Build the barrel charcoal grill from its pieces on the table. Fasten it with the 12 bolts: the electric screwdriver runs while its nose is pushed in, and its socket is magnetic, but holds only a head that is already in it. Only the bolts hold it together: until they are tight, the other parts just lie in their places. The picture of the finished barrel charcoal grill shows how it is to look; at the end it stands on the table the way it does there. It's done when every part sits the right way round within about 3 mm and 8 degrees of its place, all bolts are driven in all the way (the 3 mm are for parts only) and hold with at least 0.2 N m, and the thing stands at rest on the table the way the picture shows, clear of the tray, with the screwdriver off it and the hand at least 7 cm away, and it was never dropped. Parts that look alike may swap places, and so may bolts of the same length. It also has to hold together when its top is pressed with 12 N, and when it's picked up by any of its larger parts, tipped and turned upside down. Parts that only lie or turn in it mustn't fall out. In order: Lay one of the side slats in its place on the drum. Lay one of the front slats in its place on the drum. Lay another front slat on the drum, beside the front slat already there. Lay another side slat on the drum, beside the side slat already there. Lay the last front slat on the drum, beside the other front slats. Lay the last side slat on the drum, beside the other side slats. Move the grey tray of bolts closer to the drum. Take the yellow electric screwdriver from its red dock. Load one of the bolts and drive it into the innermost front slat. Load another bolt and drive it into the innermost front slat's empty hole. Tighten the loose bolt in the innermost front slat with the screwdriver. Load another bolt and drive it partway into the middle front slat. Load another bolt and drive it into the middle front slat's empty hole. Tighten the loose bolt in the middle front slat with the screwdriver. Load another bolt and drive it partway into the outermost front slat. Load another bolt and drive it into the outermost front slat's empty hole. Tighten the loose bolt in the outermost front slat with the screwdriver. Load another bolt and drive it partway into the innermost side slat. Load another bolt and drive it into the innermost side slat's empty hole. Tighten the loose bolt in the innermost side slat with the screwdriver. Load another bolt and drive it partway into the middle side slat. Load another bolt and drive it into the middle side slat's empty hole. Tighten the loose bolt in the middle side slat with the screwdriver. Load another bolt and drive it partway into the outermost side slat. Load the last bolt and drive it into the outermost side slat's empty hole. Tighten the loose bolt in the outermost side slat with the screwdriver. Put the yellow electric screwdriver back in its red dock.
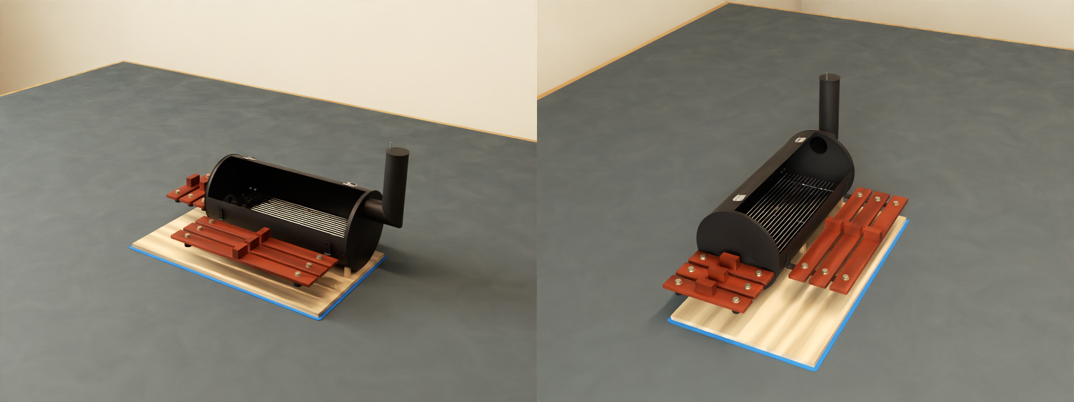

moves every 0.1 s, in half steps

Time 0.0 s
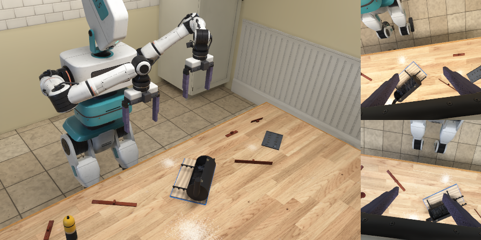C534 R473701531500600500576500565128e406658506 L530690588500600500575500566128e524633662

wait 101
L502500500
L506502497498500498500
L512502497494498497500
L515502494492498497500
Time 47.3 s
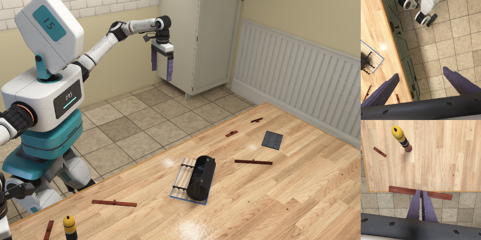C534 R400707379499600500552500415007e354671429 L487692634500600499441501581128e430652674

R504500502 L498500502 B500500505
R517500504500498500500 L493500511500498500500 B500500514
R535500510500494500500 L487500526500494500500 B500500524
R548498514500492500500 L482500534500492500500 B500500533
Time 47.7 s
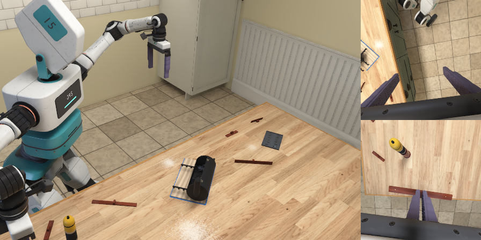C534 R415707383499600500559501419007e362670430 L481692644500600500435501576128e424654679

R550498516500492500500 L478500535500492500500 B500500542
R551498518500492500500 L478500533500492500500 B500500550
R547500521500492498500 L478502531500492500500 B500500557
R543500521498492498500 L477502529500494500500 B500500564
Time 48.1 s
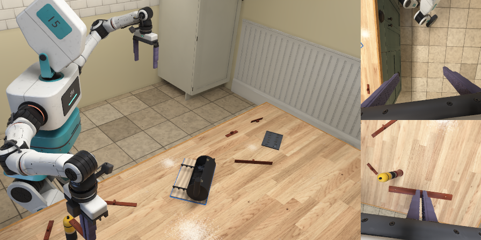C534 R449707397499600500573501432007e390668435 L465692666501600499422501562128e401658692

R537500520498494498500 L477500525500494502500 B500500569
R531498520500496500500 L478498519500494502500e481504506 B500500573
R524498517500496500500 L482500514500496500500 B500500576
R518500516500496500500 L485500510500496500500e482498502 B500500579
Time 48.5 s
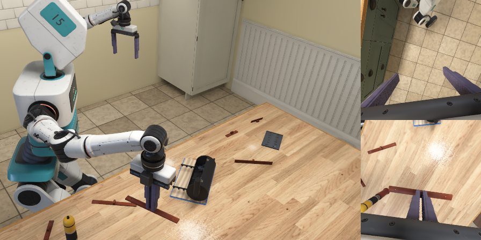C534 R495707432499600499590501456007e424667450 L430693694501600499407501537128e368660700

R512500513 L487500508 B500500580
R507500507500498498500 L492498503 B500500579
R502500500 B500500577
R497500494 L506498497 B500500574
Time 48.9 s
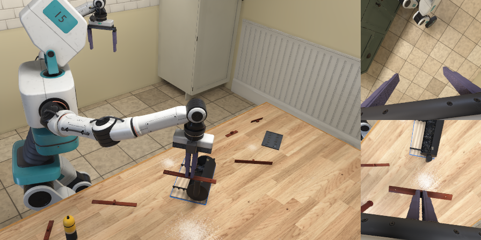C534 R524707471500600499598500481007e451666470 L396692708501600499401501512128e333660698

R493500489500502500500 L510500497500502500500 B500500569
R490500481500504500500 L516500496 B500500564
R489500475500504500500 L520500496500504502500e518496502 B500500558
R488500469502504500500 L524500495500506502500 B500500551
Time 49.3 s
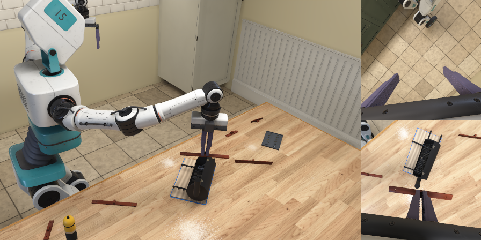C534 R537707497500600499600500496007e467667488 L375692712501600499400501497128e310659691

R486500465500506500500 L530500496500506500500 B500500543
R485500458500508500500 L534498496502506500500 B500500535
R484500454500508500500 L538498495502508500500 B500500526
R484502450500508500500 L540500495500508500500 B500500516
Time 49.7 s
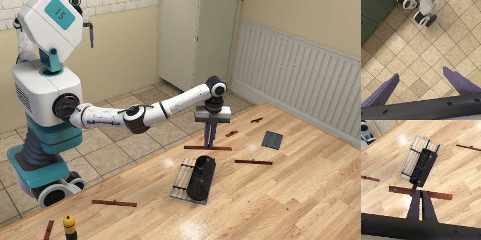C534 R541707508500600499600500501007e473669494 L365692713501600500400501491128e302656686

R481500446500508500500 L542500497500508500500
R482500448500508502500 L542500497500508500500 B504500500
R487500459500506502500 L534500496500506500500 B512500499
R493502479e490500485 L520502502500504500500 B521500500
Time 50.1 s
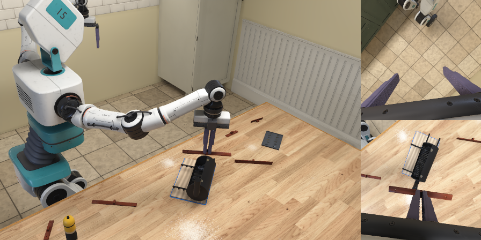C534 R539707500500600500600500497007e472672490 L374692713500600500400500496128e309652687

R497502494498502500500 L510504503 B529500500
R500500498 L504502502 B537500500
B544500499
R502502500 B550500499
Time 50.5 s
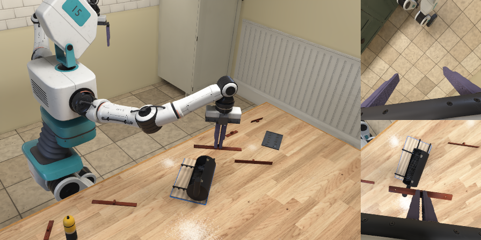C534 R553707511500600499600500496007e483671499 L390692725500600500400500497128e322652698

L502500502 B555500499
B560500499
R500500500 B564500499
B566500499
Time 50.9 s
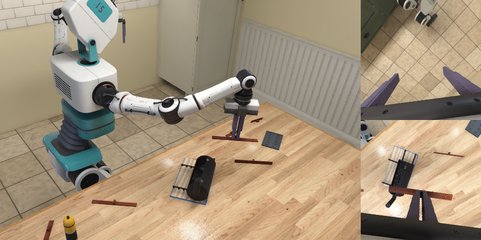C534 R570707526500600499600500495007e502671516 L408692741501600500400501497128e342652715

B568500499
B569500499
B569500499
L502500500 B567500499
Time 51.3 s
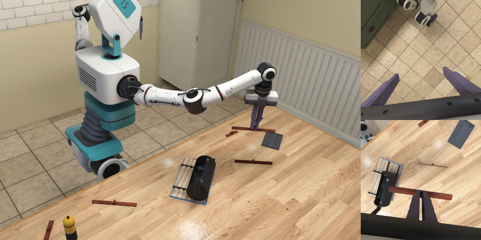C534 R593707545500600499600500495007e525671535 L432692761500600500400500497128e366652735

B564500499
B561500499
R500500498 B557500499
B552500499
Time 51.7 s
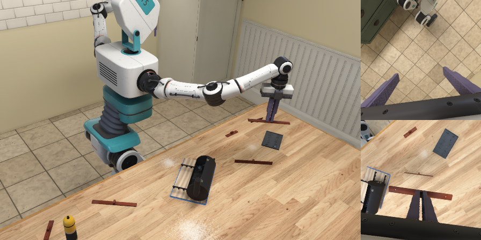C534 R616707564499600499600500495007e546671553 L456692780500600500400500497128e387652753

B546499499
L498500498 B538499499
B531500499
R498498500 B523501500
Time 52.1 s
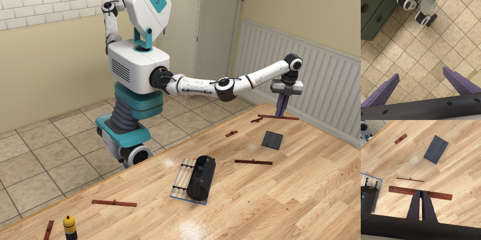C534 R627707573499600499600501494007e560671564 L467693789500600500400500498128e401652764

R498498504 L496500500 B515500500
B507500500
R498500496 L500498498 B501500497
R495500489 L506498497500502500500 B499500491
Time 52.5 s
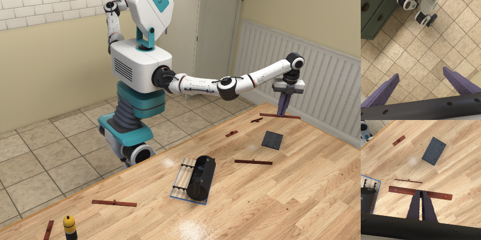C534 R630707574500600499600500494007e562671566 L471693792500600500400500499128e404652767

R491500477502504500500e488500485 L518498496500504500500 B500500484
R488500467502506500500 L528500495500506500500 B501500476
R486500463500506500500e481498478 L532500494500506500500 B501500469
R481500462500506500500 L532500494500506500500 B500500463
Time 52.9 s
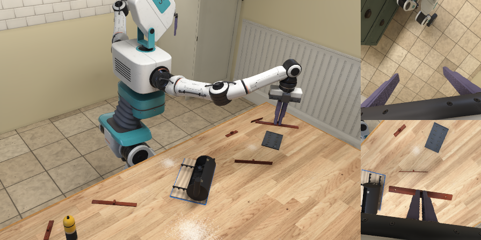C534 R622707557500600500599500484007e553671555 L486692789500600500400500509128e417650770

R480500464500506500500e480498480 L529500492500506500500 B500500457
R480502466500506502500 L529500490500506500500 B500500450
R483490474502504498500e480496484 L529500490500506498500 B500500444
R491494489 L527500489500506498500 B500500439
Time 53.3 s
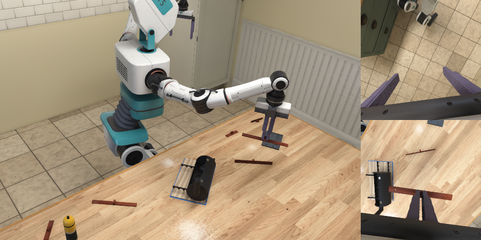C534 R598706522501600501593499463007e533672537 L517692778501600499405501531128e442649772

R498500496 L521500489 B500500435
R496506486500502502500 L519500490502504500500 B500500431
R493502479 L517500490502504500500 B500500427
R491500479500504500500 L515498488500504500500 B500500423
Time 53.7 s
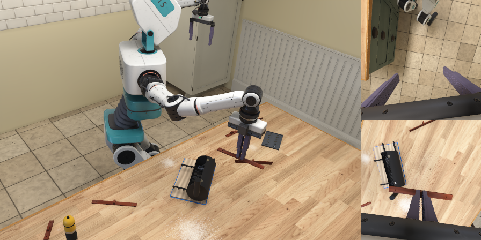C534 R566706490501600501582500443007e508672522 L547692758500600500415500553128e472648769

R492500483500504500500 L513500488 B500500421
R492502485 L511502491500502498500 B500500419
R493500489500502502500 L507500493500502498500 B500500418
R493500493 L503498496 B500500418
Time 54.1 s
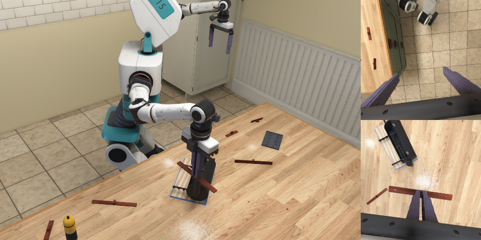C534 R521706464501600501563500423007e475671512 L573692728500600499433501574128e504648759

L502500498500502500500 B500500418
B500500419
R502500502 B500500421
R504498503 L498500504500498498500 B500500423
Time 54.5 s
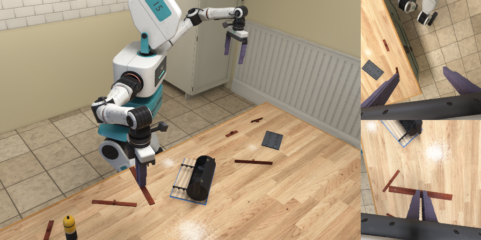C534 R474707453501600501542500409007e441671510 L590692695500600499454501589128e530647742

R507498505 L497500508 B500500425
R511498507498498500500 L497500510500498500500 B500500428
R515500508498496500500 L497500512500498500500 B500500432
R517500510500496500500 L496500517500496500500 B500500437
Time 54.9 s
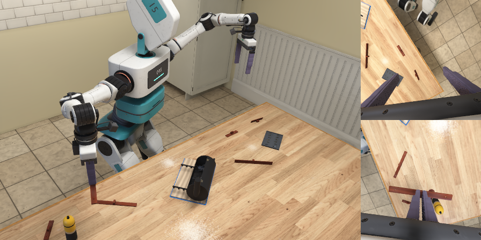C534 R438706453501600500525499403007e410672516 L596692670500600499470501595128e549648724

R519498510 L496500521500496500500 B500500443
R524498511500496500500 L497500523500496500500 B500500448
R515496506 L499500524500496500500 B500500453
R498504500502502504500 L499500526500494500500 B500500459
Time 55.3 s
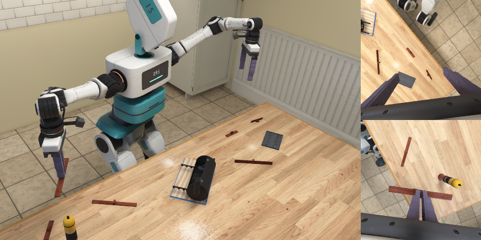C534 R408706460501600500510499400007e390672524 L598692649500600499484500599128e560649711

R511506495502500504500 L499500528500494500500 B500500467
R533502492500494504500e521498489 L500500530500494500500 B500500474
R541498491498494502500 L502502532500494500500 B500500480
R539502491500494500500e523504487 L500502530500494500500 B500500487
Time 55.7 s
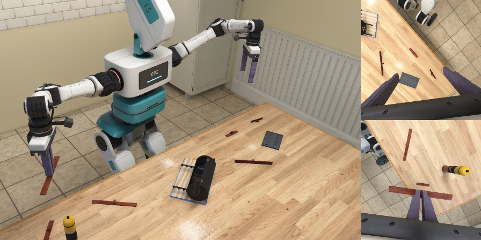C534 R400707461499600500505500400007e383671528 L598693644500600500487500599128e564650707

R541500489500494498500 L498498531500494500500
R541500489500494500500e527498487 L500498532500494500500
R533496492 L501502526500496500500
R518500496500498500500 L502502516
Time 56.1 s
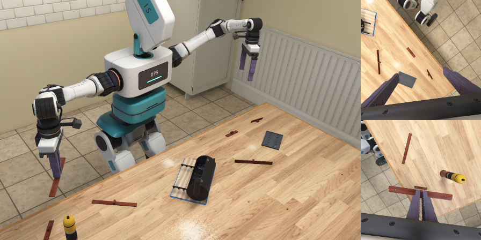C534 R408707460499600500509500400007e388670526 L598693650500600499484501599128e564653711

R506500497500498498500 L499500506500498500500
hold
hold
R502500500e503508496 L500500500
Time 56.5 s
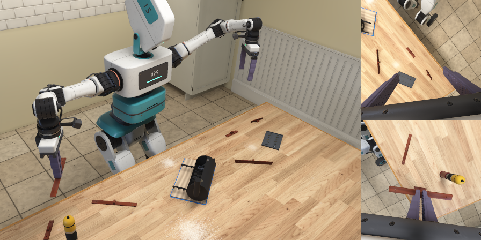C534 R408707459500600500510500400007e388670526 L598693650500600499483501598128e564653712

hold
hold
R500500500
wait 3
R502494502
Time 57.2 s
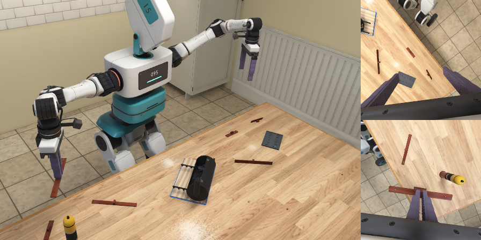C534 R408707459500600500510500400007e388671525 L598692650500600499483501599128e564653712

R504480503e506482503
R517476510500502500500
R546494527500504500500e489498505
R569518542500506500500
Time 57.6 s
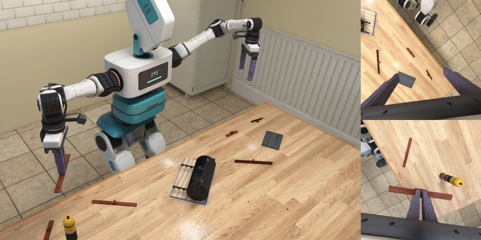C534 R413704462499600500508500400007e388669526 L598692650500600499483501599128e564653712

R578532549500508500500
R579538551502508498500
R579538553502506498500
R577538553502506498500
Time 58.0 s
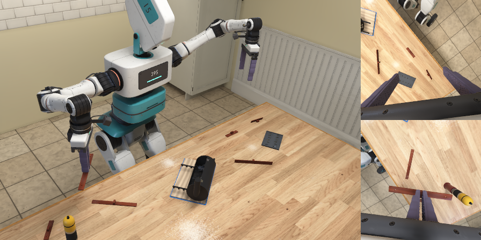C534 R430711473499600499503499400007e385673526 L598693650500600499483501599128e564653712

R579538553502508498500
R581538553502508498500e512494497
R583536551502508498500
R584534548500508498500
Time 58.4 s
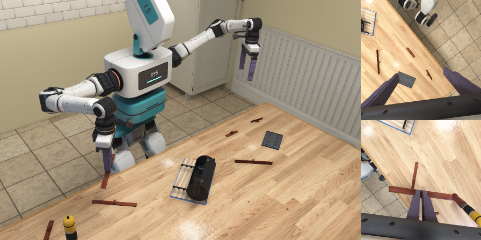C534 R445719483499600500498500400007e388673525 L598693650500600499483501599128e564653712

R584536546500506498500
R582536547502506498500
R584538548502508498500
R584538546500508498500e551480488
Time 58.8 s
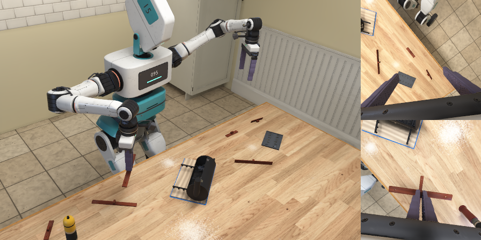C534 R466728495499600500491500400007e397670522 L598692650500600499483501599128e564653712

R582538545500508498500
R580538547500506498500
R580540547500506498500
R580538549500508498500
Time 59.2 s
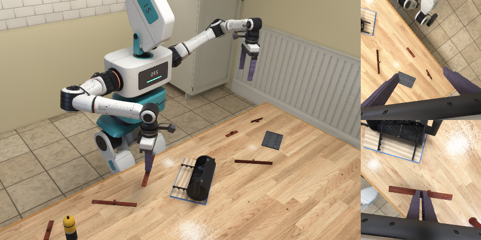C534 R484736505499600499486499401007e411667519 L598693650500600499483501599128e564653712

R578538549500508500500
R578536549502506500500e575492501
R580534549502506498500
R578536549500508498500
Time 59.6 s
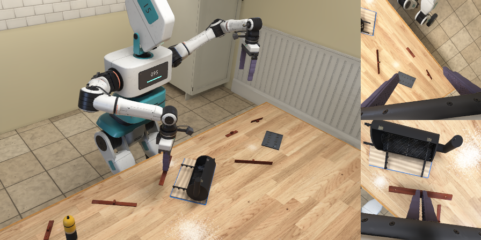C534 R501744516499600500481500402007e428666519 L598692650500600499483501599128e564653712

R577540551500508498500
R572540548500506498500
R561536541500504498500
R544534529500504498500
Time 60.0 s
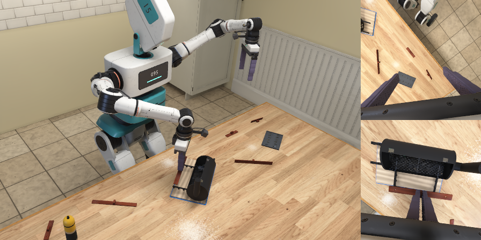C534 R517753526499600500476500403007e445669522 L598693650500600499483501599128e564653712

R524534517
R507530509
R502514502
R500504500
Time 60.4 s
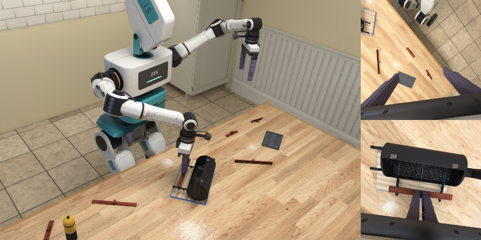C534 R520759529499600500475500403007e449671523 L598692650500600499483501599128e564653712

hold
hold
hold
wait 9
R508506501
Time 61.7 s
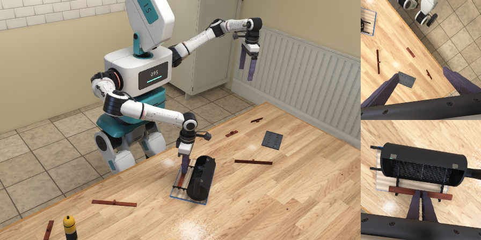C534 R520759529500600500475500403007e449671523 L598692650500600499483501599128e564653712

R519516504
R521522504500502500500
R516522502
R508520501
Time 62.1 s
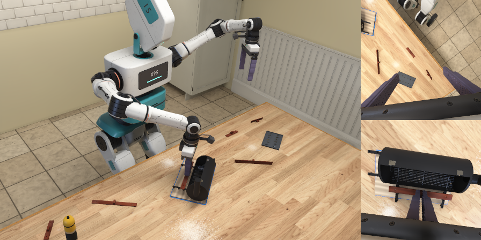C534 R524764530499600500474500403007e453674524 L598692650500600499483501599128e564653712

R504516500
R500510500e504498503
hold
R500500500
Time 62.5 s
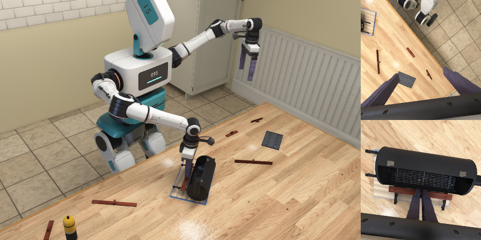C534 R524765530499600500474500403007e454674525 L598693650500600499483501599128e564654712

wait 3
R500500498
hold
R502500498
hold
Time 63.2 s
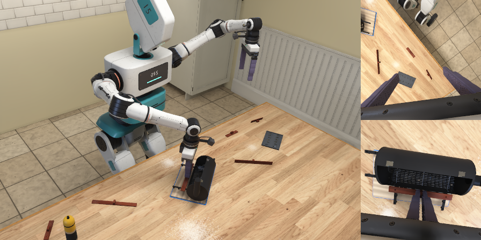C534 R524765529500600500474500403007e454675524 L598692650500600499483501599128e564654712

R500500500
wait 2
R500500500
R500502502
R498504502
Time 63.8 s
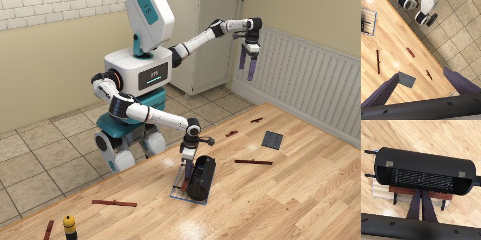C534 R524766529500600500474500403007e454675524 L598692650500600499483501599128e564654712

hold
hold
R500500500
hold
R500500500500500500514
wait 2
